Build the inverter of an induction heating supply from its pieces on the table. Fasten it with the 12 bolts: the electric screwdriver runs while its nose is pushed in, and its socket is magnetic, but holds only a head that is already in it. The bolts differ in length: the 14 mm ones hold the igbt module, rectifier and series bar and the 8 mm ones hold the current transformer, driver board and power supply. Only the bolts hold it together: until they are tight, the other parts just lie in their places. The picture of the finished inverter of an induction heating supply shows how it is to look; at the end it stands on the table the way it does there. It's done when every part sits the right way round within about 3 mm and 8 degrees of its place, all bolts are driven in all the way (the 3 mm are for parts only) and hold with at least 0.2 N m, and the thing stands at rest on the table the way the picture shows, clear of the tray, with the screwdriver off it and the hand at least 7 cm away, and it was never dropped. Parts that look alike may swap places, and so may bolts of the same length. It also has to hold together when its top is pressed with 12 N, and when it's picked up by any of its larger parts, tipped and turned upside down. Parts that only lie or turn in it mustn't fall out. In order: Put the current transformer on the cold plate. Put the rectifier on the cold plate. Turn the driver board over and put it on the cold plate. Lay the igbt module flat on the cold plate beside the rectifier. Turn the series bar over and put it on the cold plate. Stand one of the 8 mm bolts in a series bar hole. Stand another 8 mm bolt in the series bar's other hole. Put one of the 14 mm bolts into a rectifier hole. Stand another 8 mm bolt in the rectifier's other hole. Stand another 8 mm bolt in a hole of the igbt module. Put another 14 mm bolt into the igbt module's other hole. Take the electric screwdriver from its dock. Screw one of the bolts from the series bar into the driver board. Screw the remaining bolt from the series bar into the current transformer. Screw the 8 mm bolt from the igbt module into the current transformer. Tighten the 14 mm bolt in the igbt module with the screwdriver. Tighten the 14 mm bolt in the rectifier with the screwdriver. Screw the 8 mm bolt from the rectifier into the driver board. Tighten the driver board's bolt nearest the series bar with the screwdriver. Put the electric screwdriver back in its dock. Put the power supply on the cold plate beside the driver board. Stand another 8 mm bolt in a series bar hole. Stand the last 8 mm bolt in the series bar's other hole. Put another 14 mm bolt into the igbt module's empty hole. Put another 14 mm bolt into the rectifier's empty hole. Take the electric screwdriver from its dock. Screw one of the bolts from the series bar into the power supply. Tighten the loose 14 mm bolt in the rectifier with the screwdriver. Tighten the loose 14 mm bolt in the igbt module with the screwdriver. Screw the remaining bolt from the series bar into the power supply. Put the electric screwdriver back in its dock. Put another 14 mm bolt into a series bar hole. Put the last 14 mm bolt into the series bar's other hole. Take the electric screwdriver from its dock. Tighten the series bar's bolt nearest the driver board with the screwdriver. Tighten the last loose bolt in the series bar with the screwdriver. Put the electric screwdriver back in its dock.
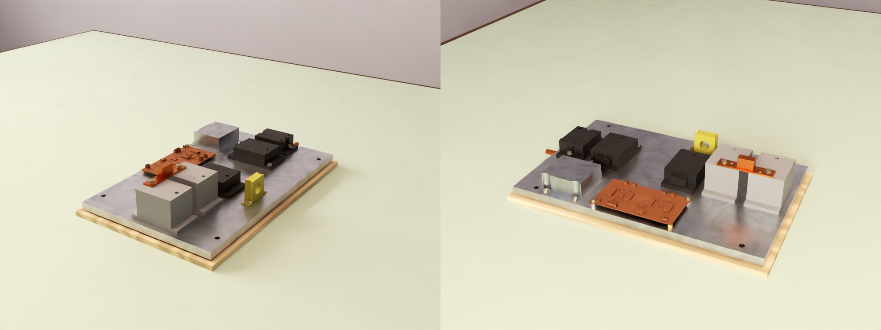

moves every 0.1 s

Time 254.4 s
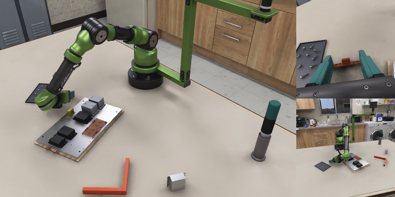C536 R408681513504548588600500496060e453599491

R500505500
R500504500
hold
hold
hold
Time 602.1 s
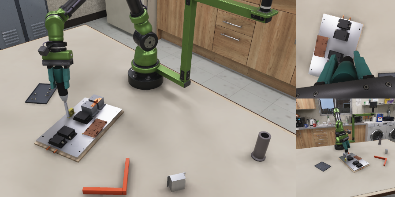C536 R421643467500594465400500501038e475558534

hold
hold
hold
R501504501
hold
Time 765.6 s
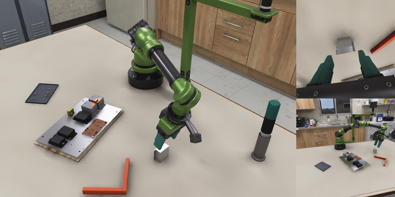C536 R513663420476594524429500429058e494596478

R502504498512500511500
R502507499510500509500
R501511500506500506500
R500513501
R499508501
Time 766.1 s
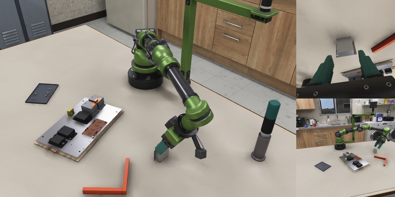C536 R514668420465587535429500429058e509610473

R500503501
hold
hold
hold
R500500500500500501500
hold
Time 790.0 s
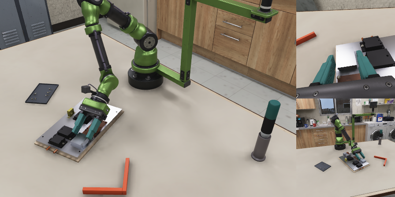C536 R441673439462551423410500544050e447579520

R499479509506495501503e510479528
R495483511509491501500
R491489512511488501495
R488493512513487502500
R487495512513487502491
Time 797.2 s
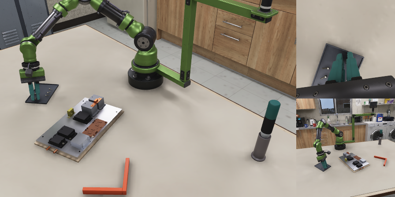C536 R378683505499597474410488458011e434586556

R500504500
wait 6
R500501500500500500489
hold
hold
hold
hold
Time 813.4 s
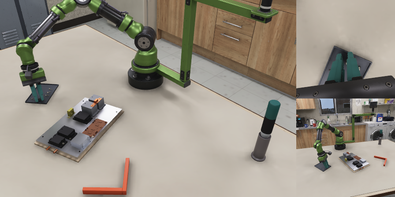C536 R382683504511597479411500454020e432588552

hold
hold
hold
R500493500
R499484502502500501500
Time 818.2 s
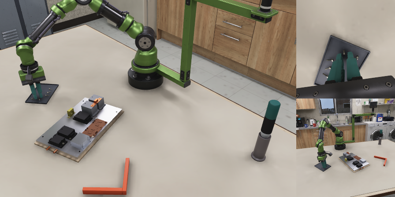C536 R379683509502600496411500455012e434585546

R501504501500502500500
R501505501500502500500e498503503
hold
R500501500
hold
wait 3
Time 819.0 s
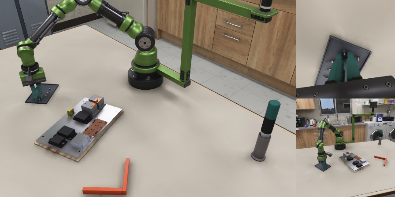C536 R379684510502600496410500457012e434586547

R500500500500500500488
hold
hold
hold
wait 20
R500498500
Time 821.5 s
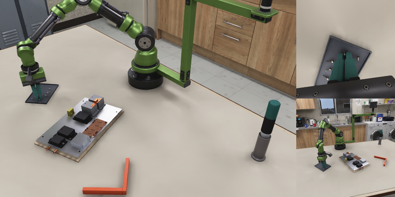C536 R379684510502600496410500457006e434586547

R501489500501500501500
R503478499503500501500
R510470495507500503500
R517467492511500505500
R523471489515500506500
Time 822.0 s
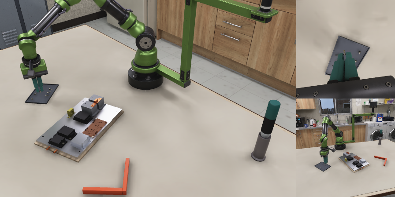C536 R385671507496600508410500457006e441577542

R527477488516501506500
R530482486517501507500
R533484484517500507500e521489476
R536486482517500507500
R538488482516501507500
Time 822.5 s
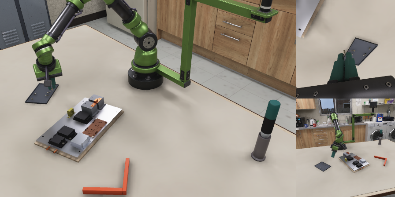C536 R402662499483591538409501458006e454569529

R540490482516500507500
R540492482517500506500
R539494481517501506500
R539496481516501507500
R538498481516500507500
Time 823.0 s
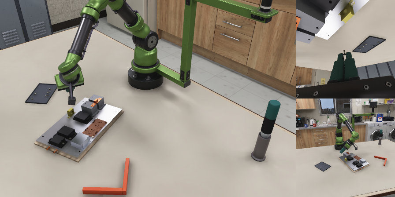C536 R424658489473573563409502459006e463570513

R537499482517500506500
R534501483517500506500
R531503485516500507500e512523465
R528506487516501507500
R524508489515501506500
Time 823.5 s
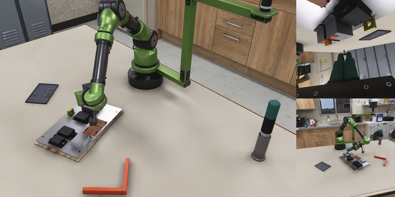C536 R440660480466547582408503460006e470581494

R517512493512500505500
R511514497508500504500
R505512500504500502500
R500508502
R499504502
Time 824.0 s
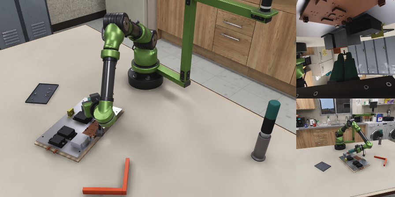C536 R444665479464536586408502460006e473590485

hold
hold
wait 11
R500501500
R500502501501500500500
R500503501501500501500
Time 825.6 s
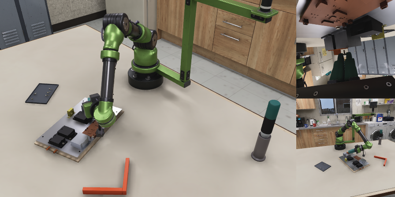C536 R444666480464536586408502460006e473590485

R500503501
R500503500
R500502500
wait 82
R500500500500500500514
R500500500500500500507
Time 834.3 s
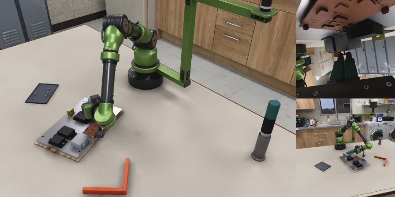C536 R444667480463536586408502460006e473591485

hold
hold
hold
hold
R499496500499500500500
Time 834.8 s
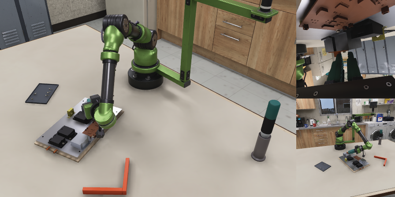C536 R444667480463536586408502460013e473591485

R498488499498500499500
R494484500494500497500
R486485504489500495500
R479489508485500494505
R476492509483501493500
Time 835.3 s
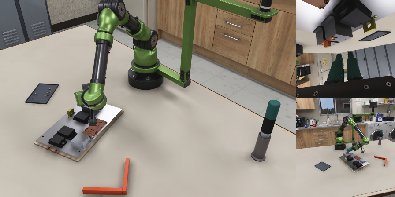C536 R437660482467554578408502460014e469581494

R474495510482501493503e481477537
R471497510482500493500
R468499511483500493500
R466500513483500493500
R464501513482500493500
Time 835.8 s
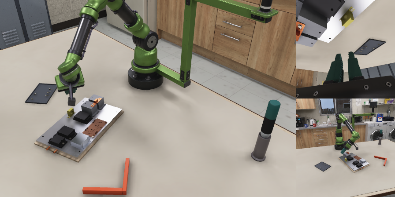C536 R422659487475577559408501460016e461571513

R463502513482500492500
R463503513483500492500
R462504514483500493506
R462506514483500493504
R463507513482500493500e480506528
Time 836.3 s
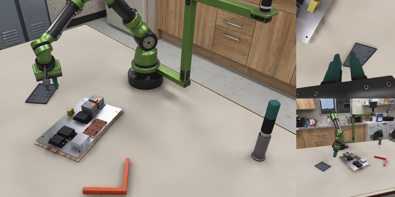C536 R400661495489596528408501460022e454569528

R464508512482500493500
R466509512483500493500
R468510512483500493500
R470512511482500493500
R472515509482500493500
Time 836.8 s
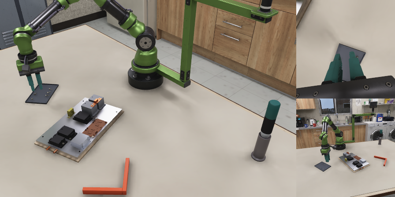C536 R383667501503600495409501459020e442577542

R475519509483500493500
R479522508484500494500
R484526505487501495500e480530521
R490526503491501497500
R496521501496500499500
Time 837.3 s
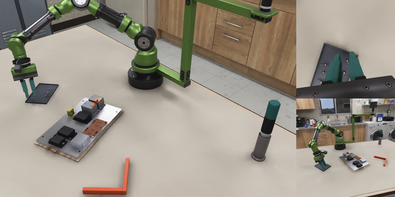C536 R374680505512595472408500460020e430592553

R499512500
R500505500
hold
hold
hold
R500500500
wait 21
R500500500500500500492
hold
hold
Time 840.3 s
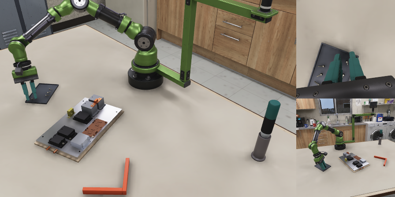C536 R374682504512595472408500460020e429593553

hold
hold
R500502500500499500500
R500505500500498500500
R500505500
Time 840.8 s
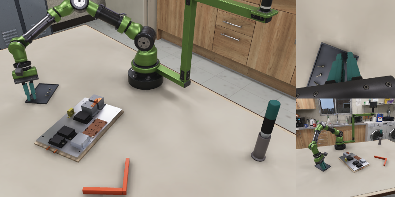C536 R374683504512595473409500459012e429594553

R499503500500499500500
hold
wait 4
R500500500500500500488
hold
hold
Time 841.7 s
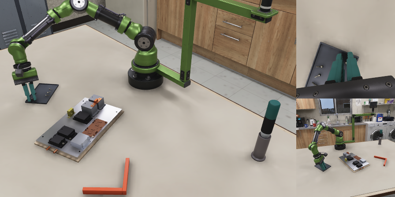C536 R374683504513595473409500458008e428595553

hold
hold
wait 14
R501496500
R502486499499500499500
R505476499496500498500
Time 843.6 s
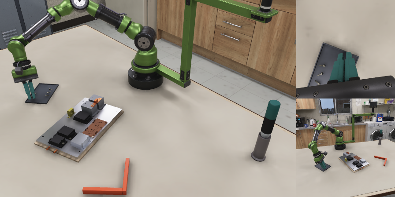C536 R374680504513595471409500458006e429593553

R513470498491500496500
R522468496487500495500e515480516
R529473494484500493500e517479514
R532479494483500492500e516482512
R535483493483500492500e516484512
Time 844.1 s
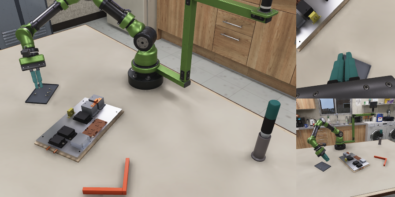C536 R388666502523582448409499458006e437584560

R538485492483500493500e516484510
R542488492483500493500e517484506
R544490492483499492500e516484501
R545491491483499492500e514486498
R546492491483500493500e512488496
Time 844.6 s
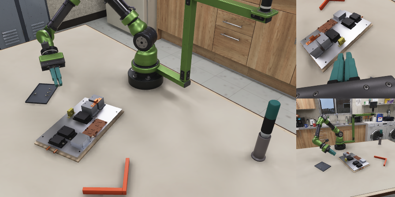C536 R411660497532559426409498459006e446575563

R546494492483500493500e509491495
R545496492483499492500e503496494
R543498492483499492500e498501496
R541499493483500493500e493505498
R538501493483500493500e488510499
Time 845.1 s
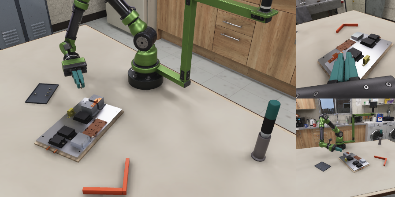C536 R435658493538528412408497460006e447573561

R535503493483499493500e482516499
R532505494484499493500e477522498
R527508495485500494500e475527497
R521512496488500495500e475529495
R514513496492500497500e479527493
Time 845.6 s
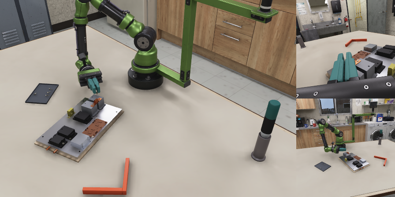C536 R449662490540499408408497460006e435586559

R508512496496499499500
R503509497e492510492
hold
R500501500
hold
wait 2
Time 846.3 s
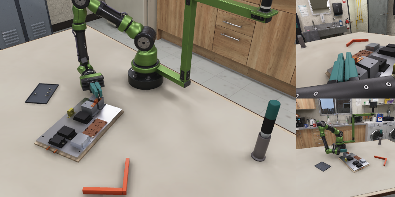C536 R450665489540497409409496460006e431591556

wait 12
R501502499
R501503499
R500504499
R500504500
hold
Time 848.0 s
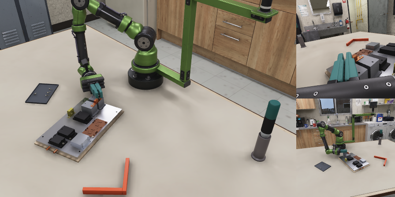C536 R451667489540497409409496460006e430592556

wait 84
R500500500500500500514
R500500500500500500507
hold
hold
hold
hold
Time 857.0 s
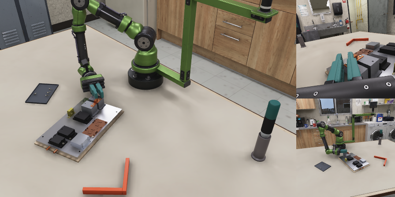C536 R451667489540497409409496460013e430592556

R499498500
R498491502501501499500
R496484503504503498500
R492485504507507496500
R488489505510509495504
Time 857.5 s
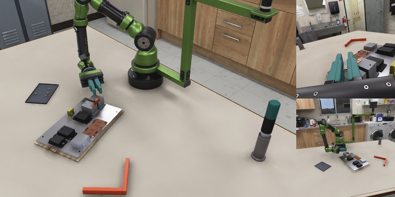C536 R449662490536501407407501464013e435585556

R486493505512510494500
R485495505513511494500
R484496505513511494500
R483497506513511494500
R482499506513511494500
